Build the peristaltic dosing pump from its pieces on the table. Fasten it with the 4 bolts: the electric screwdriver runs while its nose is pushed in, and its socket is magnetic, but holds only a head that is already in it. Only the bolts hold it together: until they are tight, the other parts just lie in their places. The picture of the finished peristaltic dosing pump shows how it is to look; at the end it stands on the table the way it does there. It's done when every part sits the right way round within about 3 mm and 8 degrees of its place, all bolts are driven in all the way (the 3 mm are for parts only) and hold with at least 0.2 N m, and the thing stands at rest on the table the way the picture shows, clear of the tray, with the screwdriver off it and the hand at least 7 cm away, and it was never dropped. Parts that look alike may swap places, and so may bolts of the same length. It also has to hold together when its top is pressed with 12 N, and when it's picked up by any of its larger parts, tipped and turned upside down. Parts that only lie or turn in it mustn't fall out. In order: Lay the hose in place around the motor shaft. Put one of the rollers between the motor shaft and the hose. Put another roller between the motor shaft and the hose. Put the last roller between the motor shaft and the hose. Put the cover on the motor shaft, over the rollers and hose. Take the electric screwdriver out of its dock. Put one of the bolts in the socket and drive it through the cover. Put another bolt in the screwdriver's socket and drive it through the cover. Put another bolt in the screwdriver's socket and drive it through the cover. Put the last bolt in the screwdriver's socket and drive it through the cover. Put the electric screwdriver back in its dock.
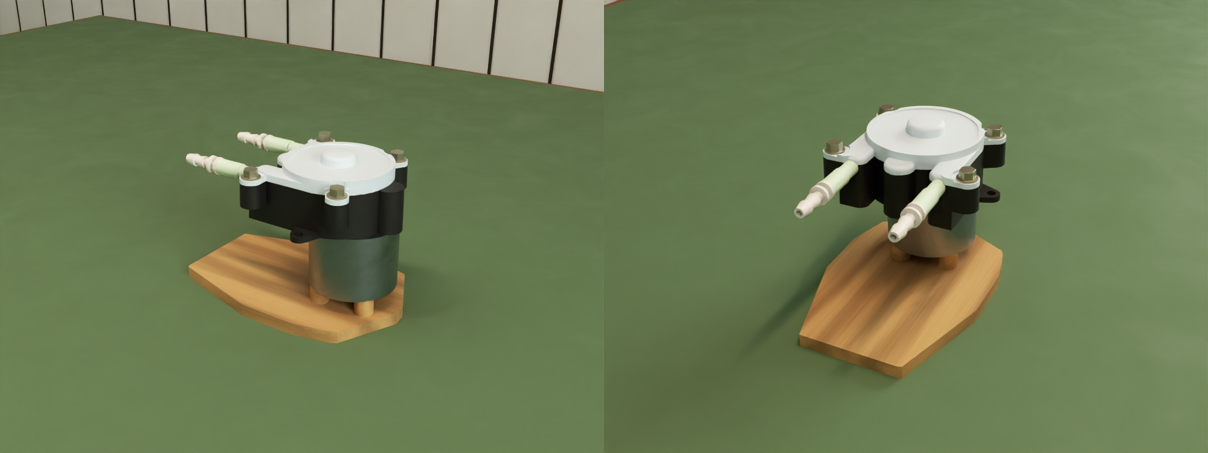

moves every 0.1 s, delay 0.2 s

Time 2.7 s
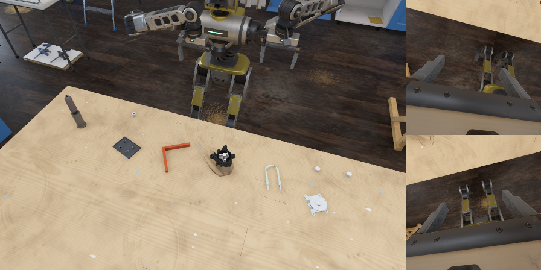C550 R492676491500600500406500534110e430646518 L574665471500600500406500534110e628623517

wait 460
L500501498499500501500
L499502495497501502500
L499503491495502502500e502502502
L499503488494502503500
L498503485492503504500e504503503
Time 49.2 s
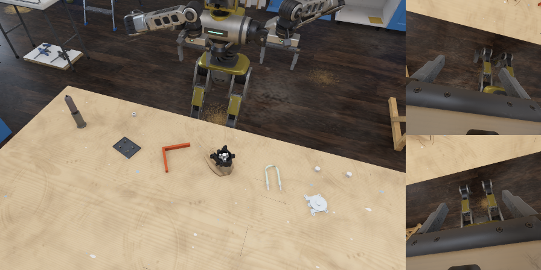C550 R492676491500600500406500534110e430646518 L574665469498600496406499535110e628624518

L497504482490503505500
L497504479488504506500e507506504
L497503476486505506500e507507505
L496501474484507506500e508509505
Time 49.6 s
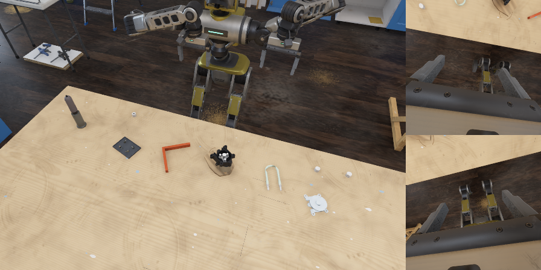C550 R492676491500600500406500534110e430646518 L573667463492599485408498539110e630625518

L494500472483508507500e509511504
L494497471481509507500e509512504
L493495471479510506500e510513504
L491492471477511506500e510514504
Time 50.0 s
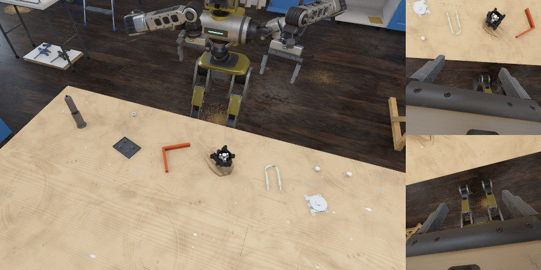C550 R492676491500600500406500534110e430646518 L570667450478589461414500550110e634630520

L488488472475512506500e510515504
L486485474473514506500e510516503
L484481478471515505500e510517503
L483476482469516504500e509519502
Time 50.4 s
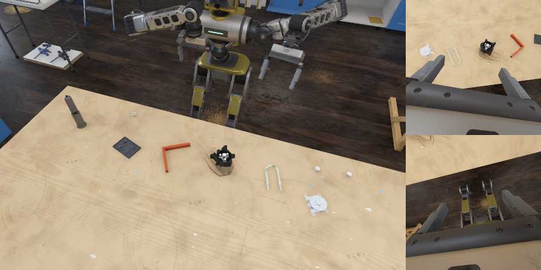C550 R492676491500600500406500534110e430646518 L566663439464572440422512561110e637634521

L482471486466517502500e509521501
L483464490461517500500e509524499
L486457495455517497500
L489453501451515493500
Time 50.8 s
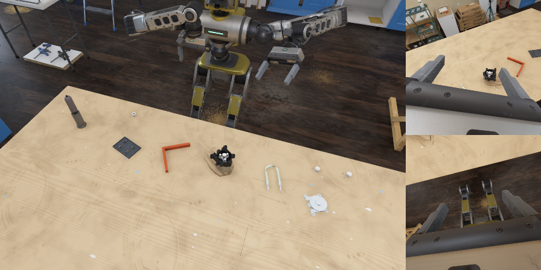C550 R492676491500600500406500534110e430647518 L558650431442531425439545565110e642645522

L490454508448513490500e506529493
L487457516447512489500
L482463524447511488500
L477471533446510487500
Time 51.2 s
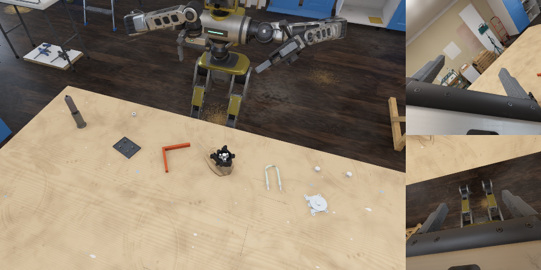C550 R492676491500600500406500534110e430646518 L553631434427484433459588524110e644657519

L472478542445510487500
L469487549444511487500
L467499554444511487500
L467511557444512487500e489513476
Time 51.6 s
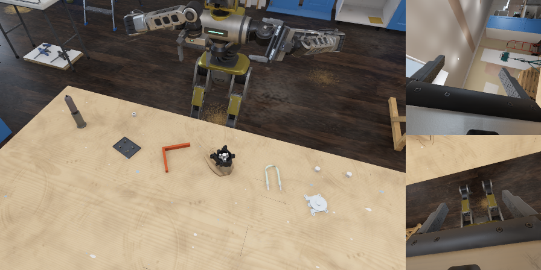C550 R492676491500600500406500534110e430646518 L542621452413459471475585454110e643666511

L468521558445514487500e488508475
Re501502500 L471532556445515488500e486503475
L475542552446517488500
L478551551442520487500e483494474
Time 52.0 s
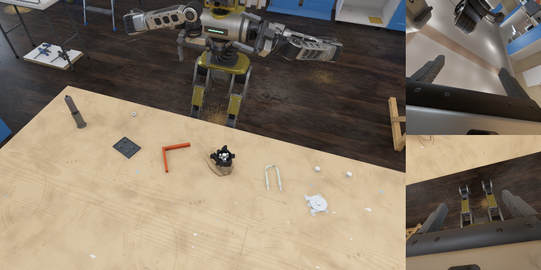C550 R492676491500600500406500534110e430645518 L530627473406468514474539412110e639670503

Re500498500 L485555540446520487500e484487477
L493558529452520487500e485487481
L500558518454521486500e484488481
Re501501500 L505556508457521485500e484484483
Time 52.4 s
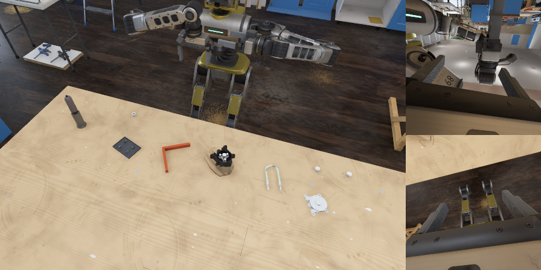C550 R492676491500600500406500534110e430646518 L522652493416517551447469422110e631667491

L510553500460521485500e485484486
L514547492463521484500e485483488
L517540486467520483500
L520534481470518483500e487482492
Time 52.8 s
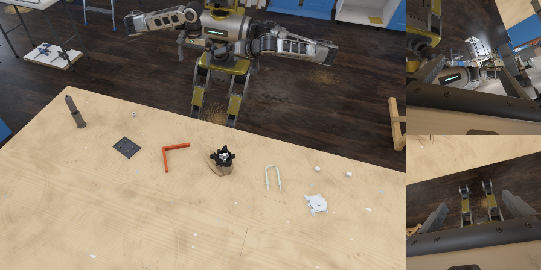C550 R492676491500600500406500534110e430647518 L525672494437559551422449464110e626663486

L521526477473516484500
L521520477476515484500e490482497
L520514477479513484500
L519508477482511485500e492484498
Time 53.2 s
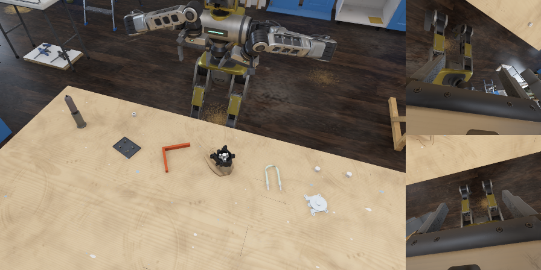C550 R492676491500600500406500534110e430647518 L534687485470591528406466510110e620654482

L517505480485509487500
L515503483487507489500e495488500
L512501486490506491500
L509499489492504493500
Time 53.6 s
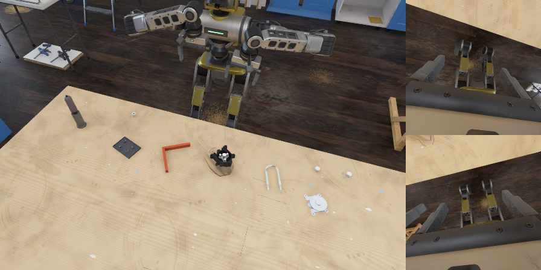C550 R492676491500600500406500534110e430646518 L541689477490599510405487528110e617649482

L506499492495503495500
L503500496497502497500
L501500499499500499500
hold
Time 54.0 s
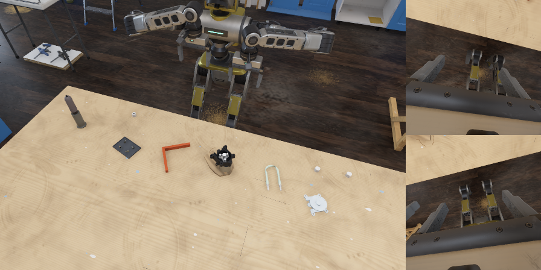C550 R492676491500600500406500534110e430647518 L545689472499600501406499534110e616647482

L500500500
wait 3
B500500502
R502500499 L502500501 B500500508
R505500498500498500500 L506500501500498500500 B500500517
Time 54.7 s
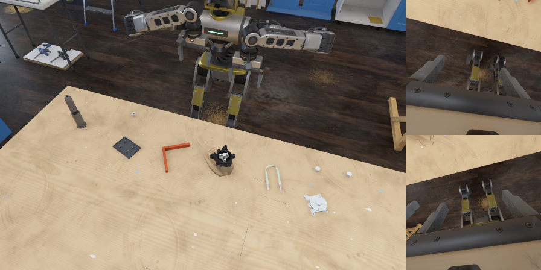C550 R492676491500600500406500534110e430647517 L545689472500600500406500534110e616646482

R509500497500497500500 L511500502500497500500e509500507 B500500527
R511500496500496500500 L514500503500496500500 B500500536
R512500496500496500500 L514500504500496500500 B500500545
R512500497500496500500 L513500505500496500500 B500500553
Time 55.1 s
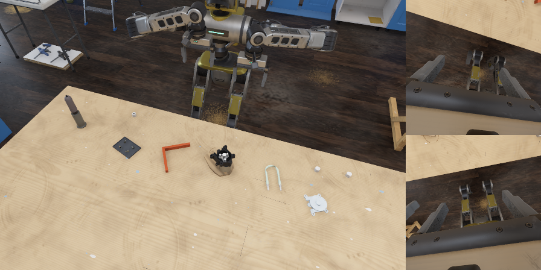C550 R499676488500600500403500525110e437646509 L554689474500600500403500525110e625647491

R512500497500496500500 L513500505500496500500 B500500560
R511500498500496500500 L512500506500496500500 B500500566
R509500499500497500500 L510500506500497500500 B500500571
R508500500499497500500 L508499505500498500500 B500500576
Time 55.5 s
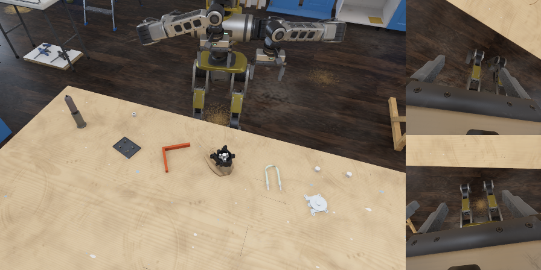C550 R518676484500600501400500503110e454646493 L574689483500600500400500503110e641649514

R507500501 L506499505500498500500 B500500580
R506500501500498500500 L505500504500498500500 B500500582
R505500501 L504500503500498500500 B500500582
R502500500500499500500 L502500502 B500500582
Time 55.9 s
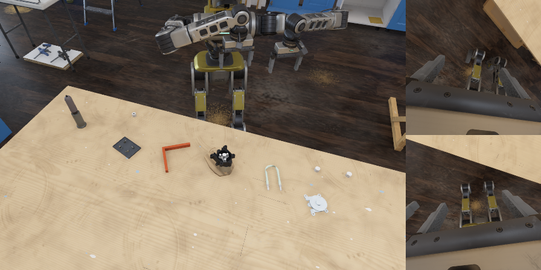C550 R538676485500600500402500480110e470646482 L593689497499600500402499480110e650651538

B500500581
B500500578
R498500500 L499500498501501500500 B500500574
R496500499500501500500 L498500495 B500500570
